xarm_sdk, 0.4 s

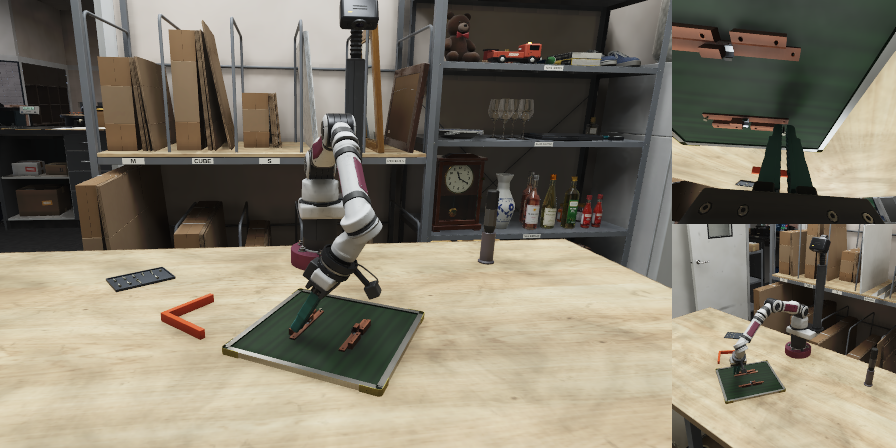R 465 -86 802, -23 -43 -87, 86 -51 3, 6. Camera 1264 -126 1212, -96 13 -25, 13 99 2
arm.set_servo_cartesian([465.2, -85.7, 801.9, 178.3, 29.5, 58.3])
arm.set_gripper_position(64)

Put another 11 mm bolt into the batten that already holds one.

arm.set_servo_cartesian([464.8, -86.8, 797.9, 178.3, 29.4, 58.3])
arm.set_gripper_position(0)
